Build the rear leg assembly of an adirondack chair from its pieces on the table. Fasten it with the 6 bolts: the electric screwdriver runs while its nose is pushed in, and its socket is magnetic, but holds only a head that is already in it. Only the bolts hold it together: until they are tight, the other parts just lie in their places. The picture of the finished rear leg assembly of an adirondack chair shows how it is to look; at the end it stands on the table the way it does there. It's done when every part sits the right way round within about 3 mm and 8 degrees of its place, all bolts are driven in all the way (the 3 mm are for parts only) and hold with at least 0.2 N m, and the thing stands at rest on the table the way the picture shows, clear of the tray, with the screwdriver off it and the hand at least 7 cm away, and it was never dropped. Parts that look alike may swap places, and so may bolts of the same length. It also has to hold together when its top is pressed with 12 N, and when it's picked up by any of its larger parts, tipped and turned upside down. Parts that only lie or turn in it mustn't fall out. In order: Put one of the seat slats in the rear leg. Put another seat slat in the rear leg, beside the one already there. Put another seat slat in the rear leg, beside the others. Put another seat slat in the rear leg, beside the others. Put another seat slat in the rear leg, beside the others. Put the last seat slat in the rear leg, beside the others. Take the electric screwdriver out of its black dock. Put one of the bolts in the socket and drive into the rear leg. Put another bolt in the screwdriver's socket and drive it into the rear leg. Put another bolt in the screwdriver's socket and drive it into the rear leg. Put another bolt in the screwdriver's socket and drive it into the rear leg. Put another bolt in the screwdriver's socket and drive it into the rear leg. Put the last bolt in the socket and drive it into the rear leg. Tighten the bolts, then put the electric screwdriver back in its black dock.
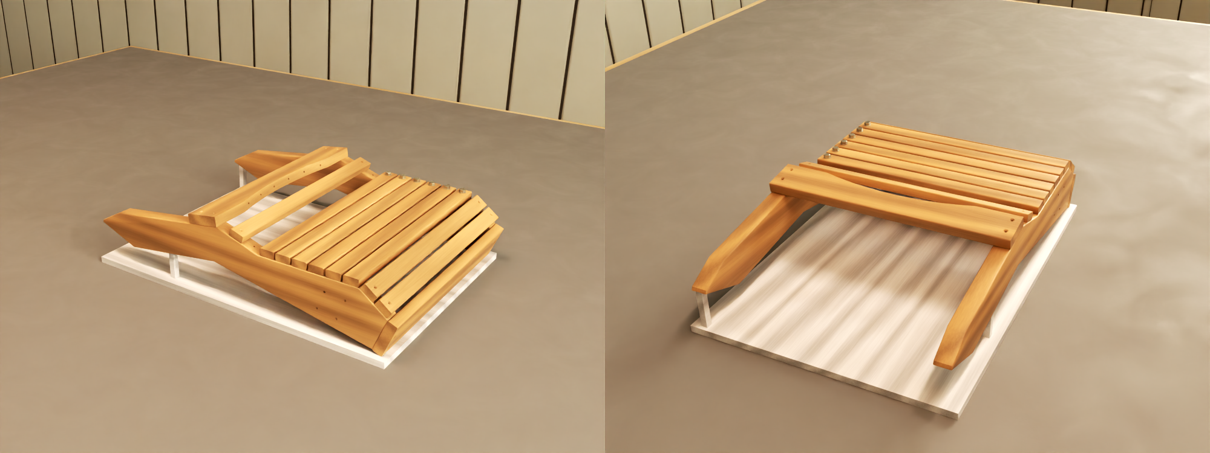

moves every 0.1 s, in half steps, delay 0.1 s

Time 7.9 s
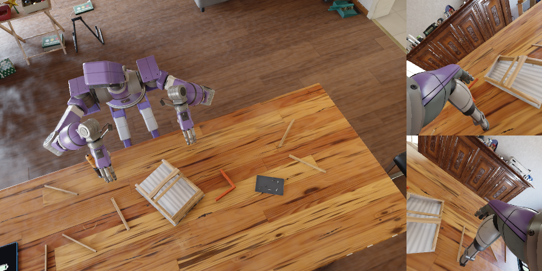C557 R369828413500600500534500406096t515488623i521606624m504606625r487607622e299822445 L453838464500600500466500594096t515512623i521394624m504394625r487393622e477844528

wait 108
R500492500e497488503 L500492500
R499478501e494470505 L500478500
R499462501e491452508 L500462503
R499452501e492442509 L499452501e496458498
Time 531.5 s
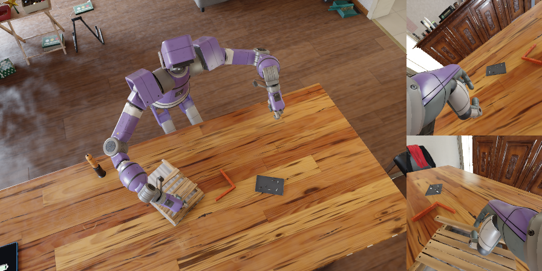C557 R446885394528585544575509434003t518533606i518558608m506545563r490543556e368837445 L565842490501600500466500594013t517473606i518433608m507456574r490460566e555829579

hold
hold
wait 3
R501502501
R504510502497496500500
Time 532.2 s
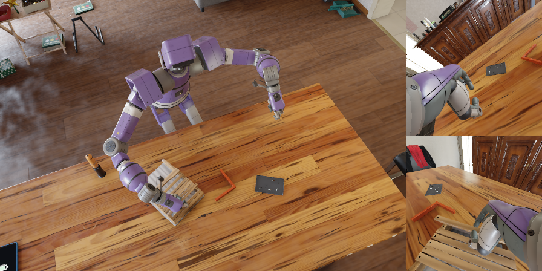C557 R446885394528585544575509434003t518533606i518558608m506545563r490543556e368837445 L565842490501600500466500594013t517473606i518433608m507456574r490460566e555829579

R507520505497494500500
R505524503
R501522501
R500514500
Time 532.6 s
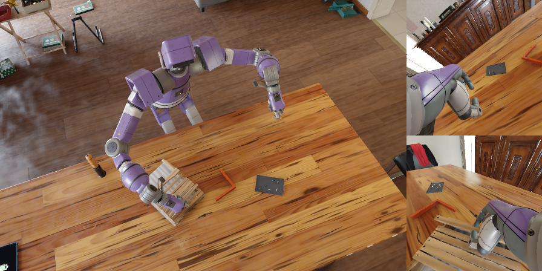C557 R447888395527586544577508436003t518533606i518558608m506545563r490543556e369838445 L565842490501600500466500594013t517473606i518433608m507456574r490460566e555829579

hold
hold
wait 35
R500502500
R499504499499502499500
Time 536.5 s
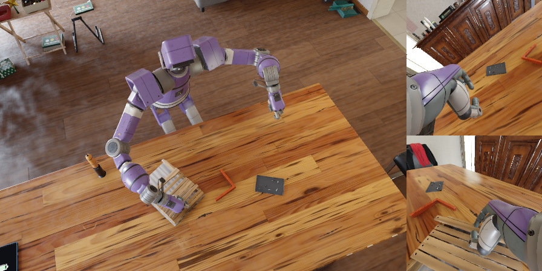C557 R447890395527586544577508436003t518533606i518558608m506545563r490543556e369839445 L565842490501600500466500594013t517473606i518433608m507456574r490460566e555829579

R499506499499504499500
R499506499499506501500
R500506500
R500506500500502500500
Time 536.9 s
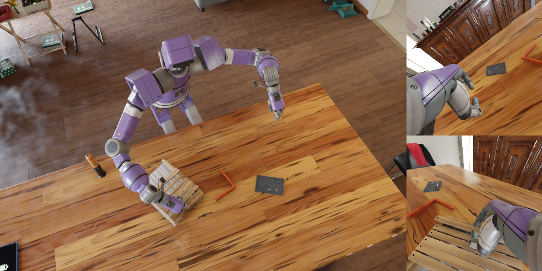C557 R447891394528586542575508434003t518533606i518558608m506545563r490543556e368839446 L565842490501600500466500594013t517473606i518433608m507456574r490460566e555829579

R500508500
R500506500
R500506500
hold
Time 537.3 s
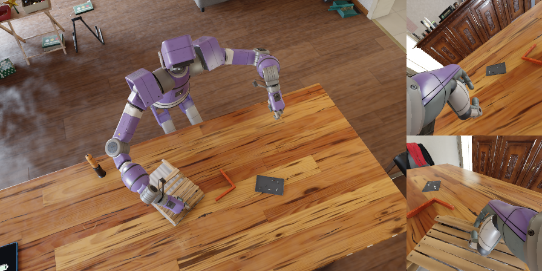C557 R447892394529586542574508434003t518533606i518558608m506545563r490543556e369840446 L565842490501600500466500594013t517473606i518433608m507456574r490460566e555829579

R500506500
R500500500
hold
hold
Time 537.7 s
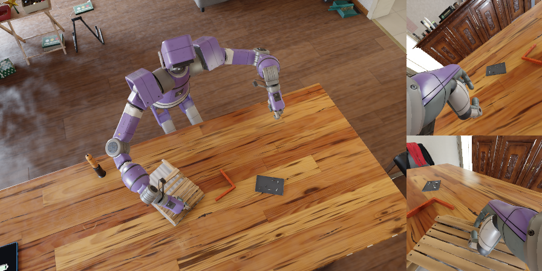C557 R447893394529586542574508434003t518533606i518558608m506545563r490543556e369840446 L565842490501600500466500594013t517473606i518433608m507456574r490460566e555829579

hold
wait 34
Rt500505498i501494497
Rt500502499i500497499
Rt500499500i500501500
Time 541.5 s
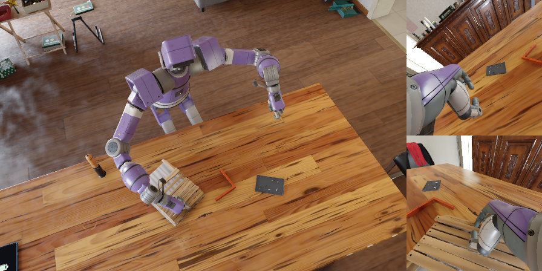C557 R447893394529586542574508434003t518533606i518558608m506545563r490543556e369840446 L565842490501600500466500594013t517473606i518433608m507456574r490460566e555829579

hold
Rt500497501i500502500
Rt500496500i499505500m500499503r500499503
Rt500498500m500499505r500499505
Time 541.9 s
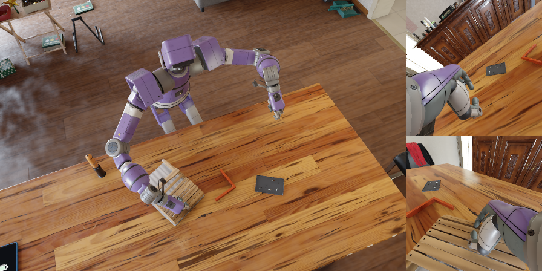C557 R447893394529586542574508434005t518532607i518559608m506545563r490543556e369840446 L565842490501600500466500594013t517473606i518433608m507456574r490460566e555829579

Rm500499505r500499505
Rm500500505r500499504
Rm500500505r500499504
hold
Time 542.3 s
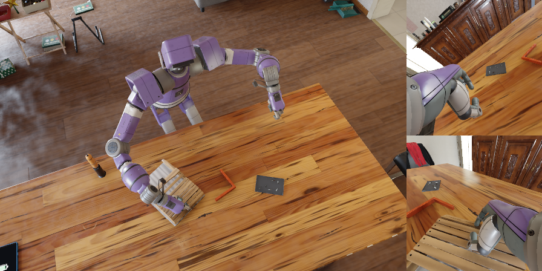C557 R447893394529586542574508434008t518530606i518563608m506543569r490541561e369840446 L565842490501600500466500594013t517473606i518433608m507456574r490460566e555829579

hold
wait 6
R499498499
R498490494
R498480489t500497500i500503500m500500501r500500501
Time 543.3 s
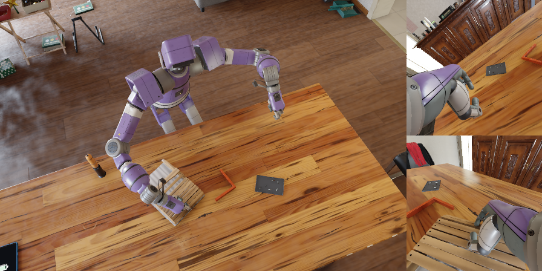C557 R447893394529586542574508434008t518530606i518564608m506543572r490540564e369840446 L565842490501600500466500594013t517473606i518433608m507456574r490460566e555829579

R511470474501500510500m500500502
R525464459503500519500r500500502
R541460447504500523500
R541464450504500523500
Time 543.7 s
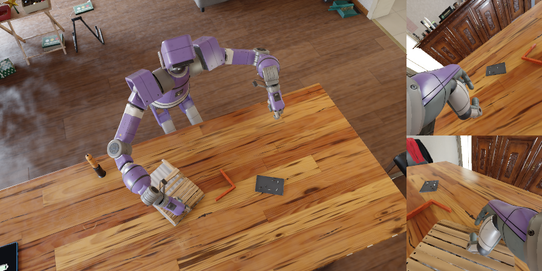C557 R449887389523587543574513434012t518528606i518566608m506543573r490540565e374838442 L565842490501600500466500594013t517473606i518433608m507456574r490460566e555829579

R526476469501500516500
hold
hold
hold
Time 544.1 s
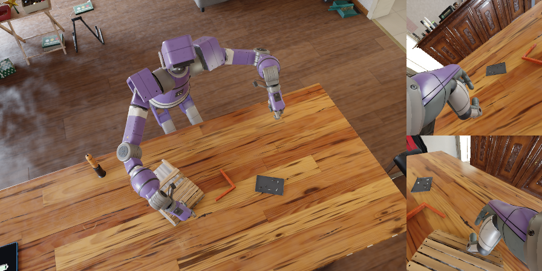C557 R454882383514589544572522434013t518527606i518567608m506543574r490540566e386835436 L565842490501600500466500594013t517473606i518433608m507456574r490460566e555829579

hold
hold
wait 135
Rt501501500m500500501
Rt518509503i501503499m500502506r500500502
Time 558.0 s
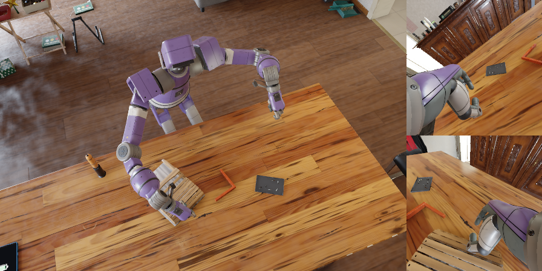C557 R454882383514589544572522434013t518527606i518567608m506543574r490540566e386835436 L565842490501600500466500594013t517473606i518433608m507456574r490460566e555829579

Rt539526499i502508498m499510516r499501510
Rt546544487i504511498m499522529r498515528
Rt533555472i503509498m499532527r497529534
Rt511547471i503507498m500526519r498530526
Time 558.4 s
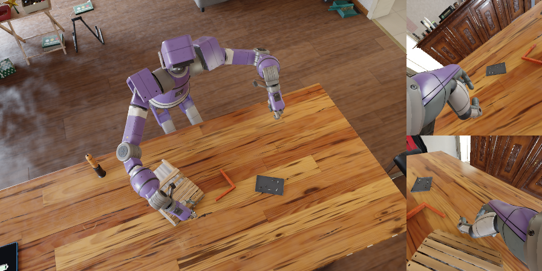C557 R454882383514589544572522434000t562557603i520575606m505556597r489546585e386835436 L565842490501600500466500594013t517473606i518433608m507456574r490460566e555829579

Rt501527481i502504499m500516508r499526514
Rt498510493m500511504r499514505
Rt496505498
hold
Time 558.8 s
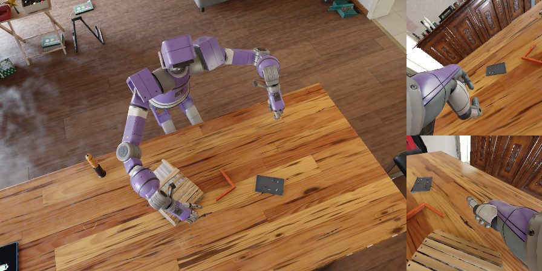C557 R454882383514589544572522434000t568593579i523580605m505581610r487577606e386835436 L565842490501600500466500594013t517473606i518433608m507456574r490460566e555829579

Rt497502500r500501500
hold
hold
R501498504496494498500
R502494511490488495500
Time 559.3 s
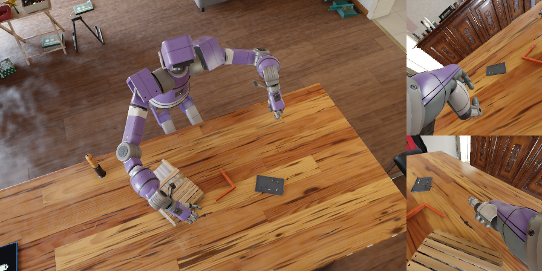C557 R454882383514589544572522434000t565596579i523581605m505584611r487578606e386835436 L565842490501600500466500594013t517473606i518433608m507456574r490460566e555829579

R502488520485480492500
R501486526482474489500
R504484526479472489500
R506484527478472487500
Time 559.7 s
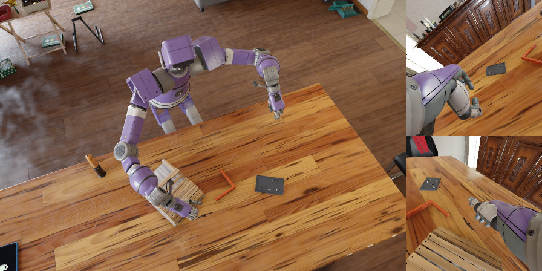C557 R454880386513592537581512442000t565596579i523581605m505584611r487578606e381835438 L565842490501600500466500594013t517473606i518433608m507456574r490460566e555829579

R501484526478472487500
R499488525478472487500
R496492522475474490500
R495496521472476490500
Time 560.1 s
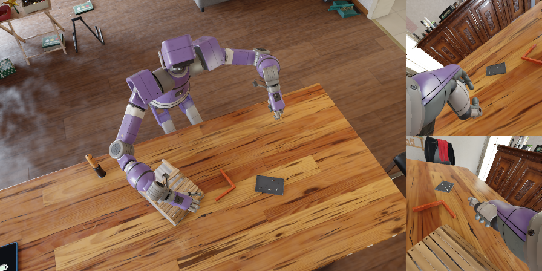C557 R455877391515596523592494461000t565596579i523581605m505584611r487578606e373836442 L565842490501600500466500594013t517473606i518433608m507456574r490460566e555829579

R493498519474478489500
R490498519472476490500
R490498519472478490500e466492516
R489496518471478491500
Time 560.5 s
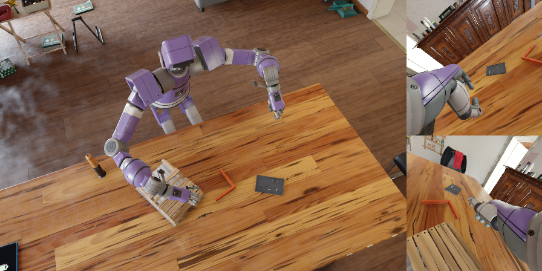C557 R454877394519598508596483477000t565596579i523581605m505584611r487578606e368836445 L565842490501600500466500594013t517473606i518433608m507456574r490460566e555829579

R486498515469480493500
R482496513468482494500
R481494512468484494500
R481494512468484494500
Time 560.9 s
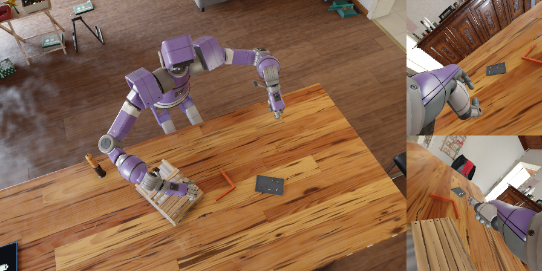C557 R451876397525596489597475496000t565596579i523581605m505584611r487578606e360834449 L565842490501600500466500594013t517473606i518433608m507456574r490460566e555829579

R482496513466482495500
R481494512466484495500
R478492511466484498500
R477492510465486499500
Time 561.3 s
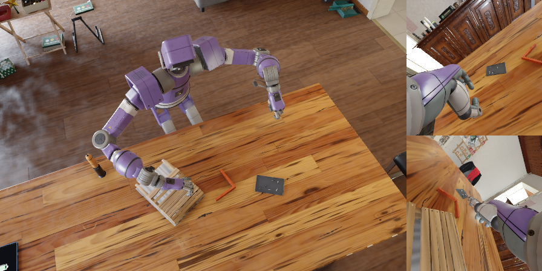C557 R447874399532589467595472515000t565596579i523581605m505584611r487578606e351829454 L565842490501600500466500594013t517473606i518433608m507456574r490460566e555829579

R475492508463486501500
R475494508466488501500
R475494508466488501500e472462517
R475494508464488502500
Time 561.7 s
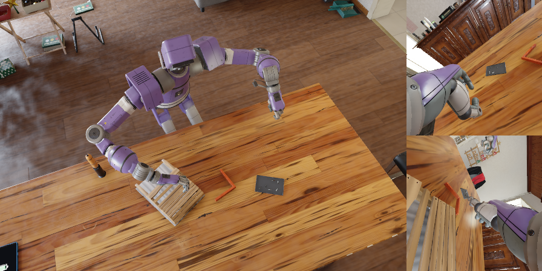C557 R443872400535580451593477529000t565596579i523581605m505584611r487578606e347824457 L565842490501600500466500594013t517473606i518433608m507456574r490460566e555829579

R477496510463488504500
R478500511464488505500
R475506511464490505500
R475508511463490506500
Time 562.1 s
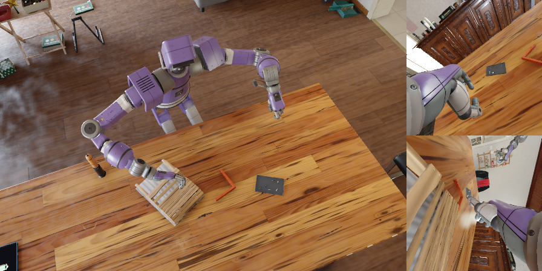C557 R438871401538566435590488542000t565596579i523581605m505584611r487578606e341821463 L565842490501600500466500594013t517473606i518433608m507456574r490460566e555829579

R475508511464490508500
R477506510465490509500
R480506507470492505500e492530542
R486504505477494504500
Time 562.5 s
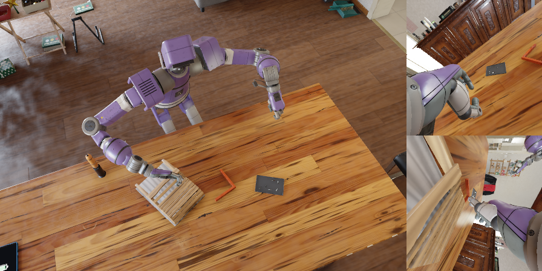C557 R432871403541548422587507550000t565596579i523581605m505584611r487578606e338830475 L565842490501600500466500594013t517473606i518433608m507456574r490460566e555829579

R491502502487496503500
hold
hold
hold
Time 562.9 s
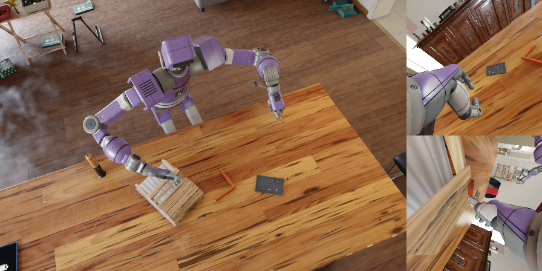C557 R431871403542542419585512551000t565596579i523581605m505584611r487578606e338832477 L565842490501600500466500594013t517473606i518433608m507456574r490460566e555829579

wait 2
B497499493
B490498481
R499500501 B481497465
R496500504499500499500 B474496451
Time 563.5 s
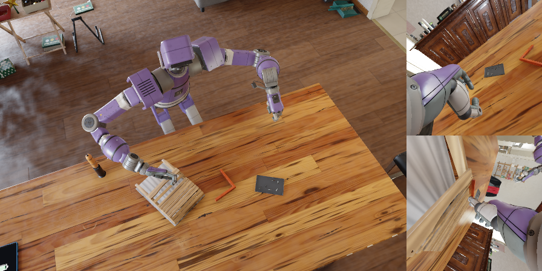C557 R425872405539542418587512548000t565596579i523581605m505584611r487578606e335832480 L562843487500600500469500595013t517473606i518433608m507456574r490460566e555829578

B468495440
B463495430
B460495426
B460495424
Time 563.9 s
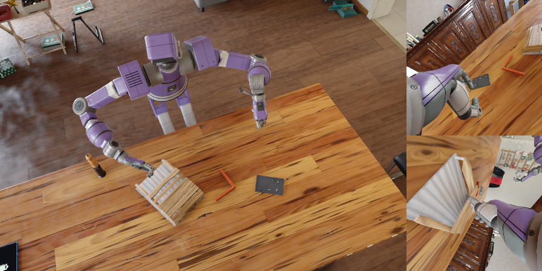C557 R390872420524542412594512532000t565596579i523581605m505584611r487578606e317832507 L539842476501600500487500599013t517473606i518433608m507456574r490460566e550829567

B460495423
B463495430
R503500497 B466495436
B472496446
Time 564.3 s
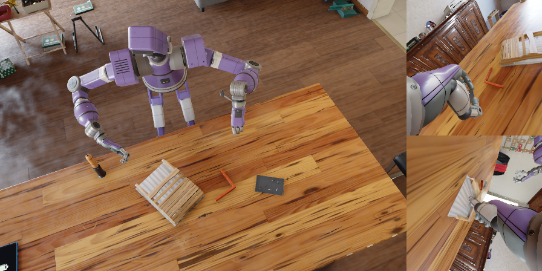C557 R354872444505542409599512511000t565596579i523581605m505584611r487578606e301833545 L512842468501600500508500600013t517473606i518433608m507456574r490460566e541829555

B480497461
B487498475
hold
hold
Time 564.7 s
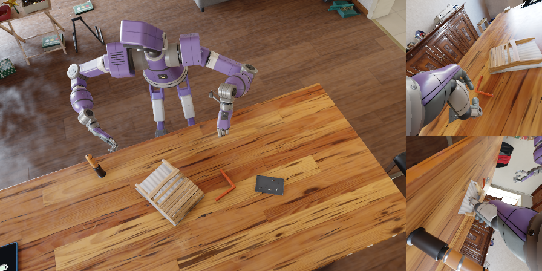C557 R339871459496541409599512501000t565596579i523581605m505584611r487578606e295832570 L498842467501600500518500598013t517473606i518433608m507456574r490460566e535829548

hold
hold
hold
hold
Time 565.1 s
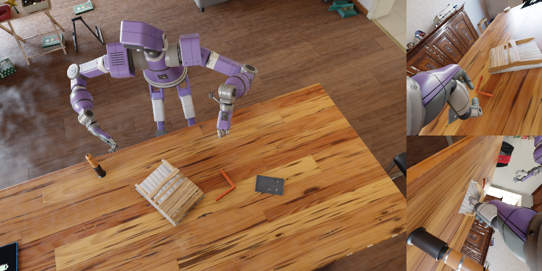C557 R339872458496542409599512501000t565596579i523581605m505584611r487578606e295832569 L499842466501600500518500598013t517473606i518433608m507456574r490460566e535829548

hold
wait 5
R501500499
R504498499
R504498499500498500500
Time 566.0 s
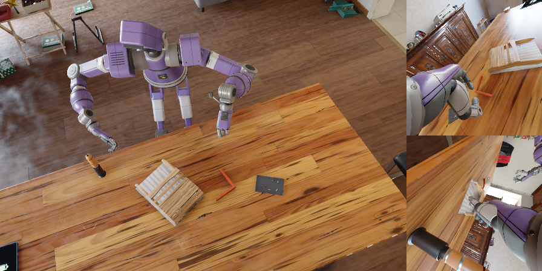C557 R339872459496542409599512501000t565596579i523581605m505584611r487578606e295832569 L498842467501600500518500598013t517473606i518433608m507456574r490460566e535829548

hold
hold
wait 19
R500500497
R494500487
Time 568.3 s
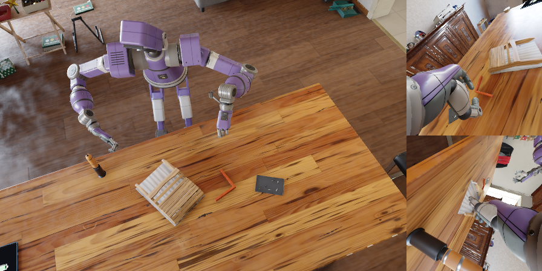C557 R340871458497542409599512502000t565596579i523581605m505584611r487578606e295832569 L498842467501600500518500598013t517473606i518433608m507456574r490460566e535829548

R486500475
R477502465
R471502456
R470502452
